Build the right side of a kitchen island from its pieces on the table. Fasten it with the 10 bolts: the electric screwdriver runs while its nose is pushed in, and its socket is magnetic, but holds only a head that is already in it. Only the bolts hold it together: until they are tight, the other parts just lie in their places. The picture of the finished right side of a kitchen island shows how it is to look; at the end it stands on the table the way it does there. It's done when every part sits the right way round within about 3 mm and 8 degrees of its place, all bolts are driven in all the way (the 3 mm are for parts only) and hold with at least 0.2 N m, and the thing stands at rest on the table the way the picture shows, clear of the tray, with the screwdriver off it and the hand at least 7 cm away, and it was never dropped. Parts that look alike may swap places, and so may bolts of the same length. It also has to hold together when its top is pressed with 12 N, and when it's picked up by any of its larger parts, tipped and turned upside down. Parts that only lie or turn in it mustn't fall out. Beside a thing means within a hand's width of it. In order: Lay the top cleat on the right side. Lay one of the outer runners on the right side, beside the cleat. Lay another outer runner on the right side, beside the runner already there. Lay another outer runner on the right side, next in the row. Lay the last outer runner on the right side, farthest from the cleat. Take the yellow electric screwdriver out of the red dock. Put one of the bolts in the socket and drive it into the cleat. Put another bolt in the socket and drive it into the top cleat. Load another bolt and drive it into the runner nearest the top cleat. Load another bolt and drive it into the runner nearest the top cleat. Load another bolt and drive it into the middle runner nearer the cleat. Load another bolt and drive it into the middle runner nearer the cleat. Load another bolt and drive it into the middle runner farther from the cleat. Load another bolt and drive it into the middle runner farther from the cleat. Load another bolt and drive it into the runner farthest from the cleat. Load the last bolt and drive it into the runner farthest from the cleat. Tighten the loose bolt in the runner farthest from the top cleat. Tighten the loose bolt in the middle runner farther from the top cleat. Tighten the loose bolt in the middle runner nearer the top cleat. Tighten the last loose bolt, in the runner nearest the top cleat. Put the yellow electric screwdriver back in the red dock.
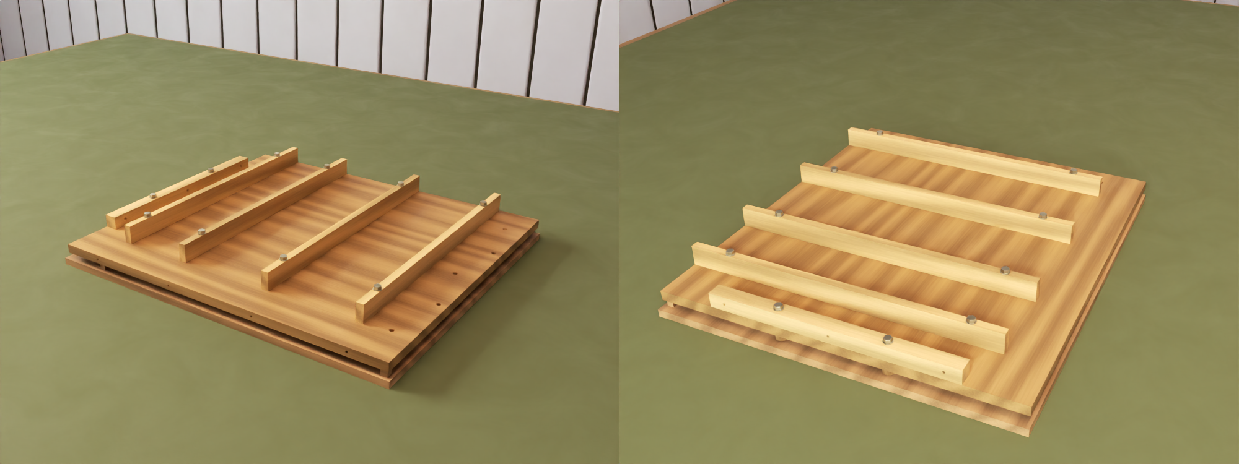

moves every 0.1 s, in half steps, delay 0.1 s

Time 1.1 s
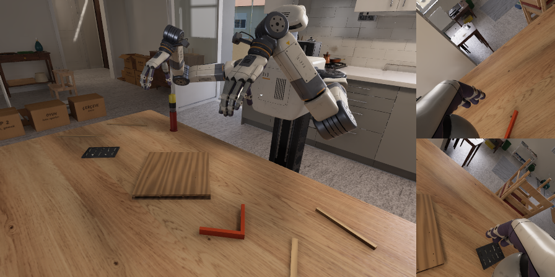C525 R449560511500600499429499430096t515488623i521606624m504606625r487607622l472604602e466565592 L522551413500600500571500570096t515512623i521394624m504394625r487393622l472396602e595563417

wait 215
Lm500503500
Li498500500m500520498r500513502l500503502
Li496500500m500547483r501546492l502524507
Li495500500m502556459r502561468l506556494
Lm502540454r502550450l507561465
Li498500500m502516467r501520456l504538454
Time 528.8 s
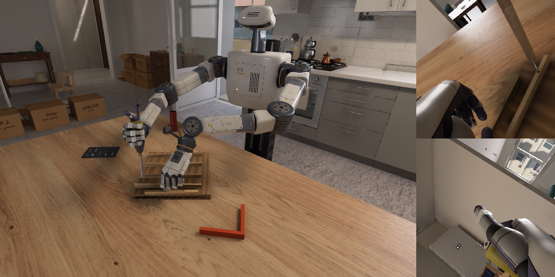C525 R455575424577475441437478426000t568594579i522553591m505545586r489542581l471547576e451581547 L472630423500600500551500586003t518466607i518440608m506456574r490460566l479461559e567577459

R502506501
R500504500
R500502500
R500502500
R500502500
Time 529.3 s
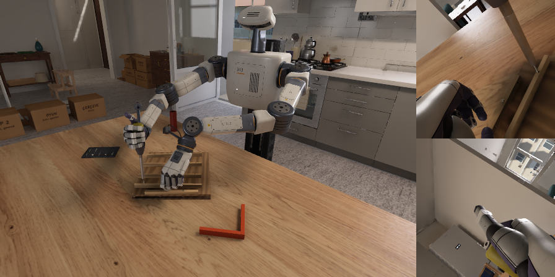C525 R455577424577475441436478426000t568594579i522553591m505545586r489542581l471547576e452581547 L472630423500600500551500586003t518466607i518440608m506456574r490460566l479461559e567577459

R500502500
hold
hold
hold
hold
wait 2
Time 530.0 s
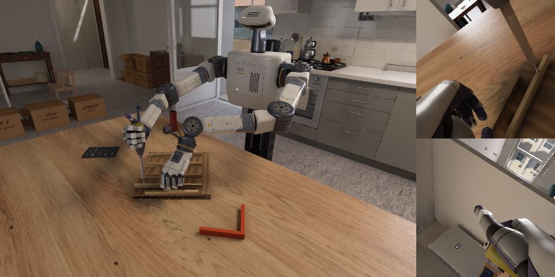C525 R455577424577475441437478426000t568594579i522553591m505545586r489542581l471547576e452581547 L472630423500600500551500586003t518466607i518440608m506456574r490460566l479461559e567577459

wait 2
R499498502
R499494502
R498488499
R498484499
R500484500
R502488501
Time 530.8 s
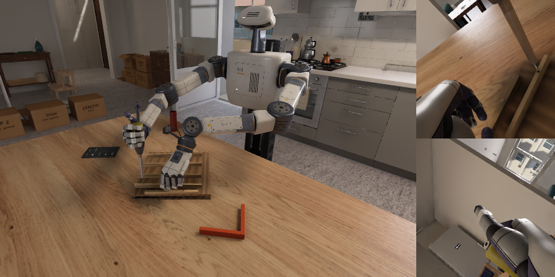C525 R455576424577475441437478426000t568594579i522553591m505545586r489542581l471547576e451580547 L472630423500600500551500586003t518466607i518440608m506456574r490460566l479461559e567577459

hold
hold
hold
hold
hold
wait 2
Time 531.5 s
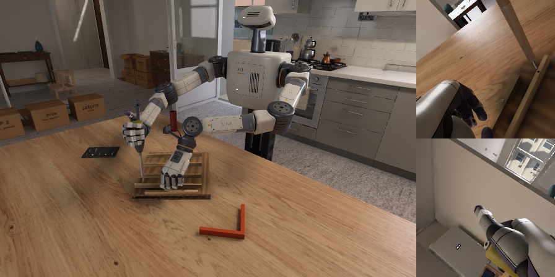C525 R455575424577475441436478426000t568594579i522553591m505545586r489542581l471547576e451580547 L472630423500600500551500586003t518466607i518440608m506456574r490460566l479461559e567577459

hold
hold
hold
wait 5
R502500501
R502504501
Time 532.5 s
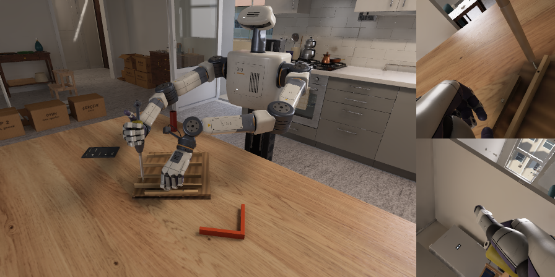C525 R455575424577475441436478426000t568594579i522553591m505545586r489542581l471547576e451580547 L472630423500600500551500586003t518466607i518440608m506456574r490460566l479461559e567577459

R501506503
R501506503
R501506503
R502506501
hold
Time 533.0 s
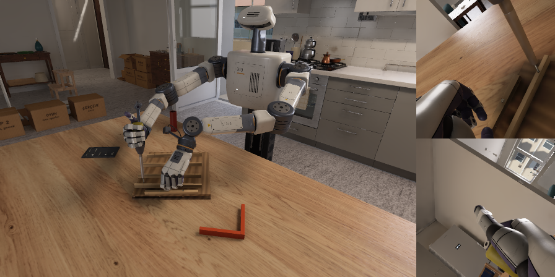C525 R455577424577475441436478426000t568594579i522553591m505545586r489542581l471547576e451581548 L472630423500600500551500586003t518466607i518440608m506456574r490460566l479461559e567577459

R500502500
hold
R500502500
R502502501
hold
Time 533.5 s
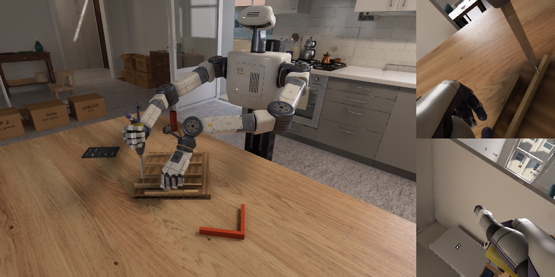C525 R455577424577475441437478426000t568594579i522553591m505545586r489542581l471547576e452581547 L472630423500600500551500586003t518466607i518440608m506456574r490460566l479461559e567577459

hold
hold
hold
hold
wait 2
R498498499
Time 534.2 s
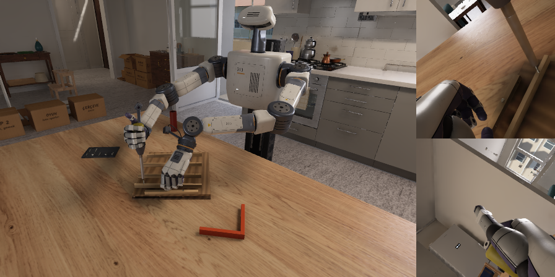C525 R456577424577475441437478426000t568594579i522553591m505545586r489542581l471547576e451581547 L472630423500600500551500586003t518466607i518440608m506456574r490460566l479461559e567577459

R500496500
R500492500
R500486500
R500484500
R502486501
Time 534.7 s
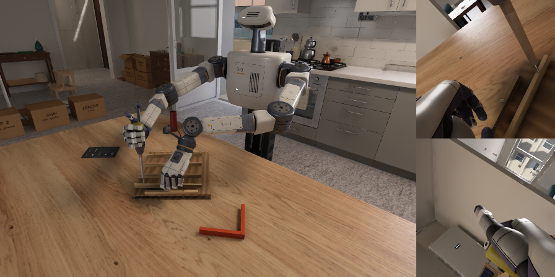C525 R455576424577475441436478426000t568594579i522553591m505545586r489542581l471547576e451581548 L472630423500600500551500586003t518466607i518440608m506456574r490460566l479461559e567577459

R502492501
hold
hold
hold
hold
hold
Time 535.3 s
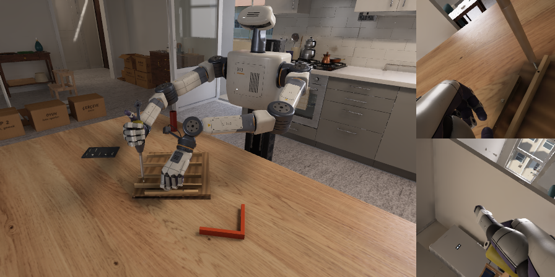C525 R455575424577475441436478426000t568594579i522553591m505545586r489542581l471547576e451581548 L472630423500600500551500586003t518466607i518440608m506456574r490460566l479461559e567577459

hold
hold
hold
hold
hold
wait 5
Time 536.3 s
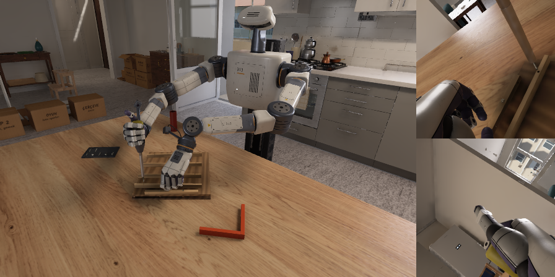C525 R455575424577475441436478426000t568594579i522553591m505545586r489542581l471547576e451581548 L472630423500600500551500586003t518466607i518440608m506456574r490460566l479461559e567577459

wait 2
R500500500
R500502500
R500506500
R501508498
R500506500
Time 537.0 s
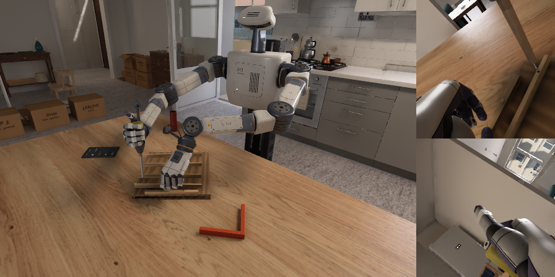C525 R455576424577475441436478426000t568594579i522553591m505545586r489542581l471547576e451581547 L472630423500600500551500586003t518466607i518440608m506456574r490460566l479461559e567577459

R500504500
hold
R500502500
R502502501
R502504501
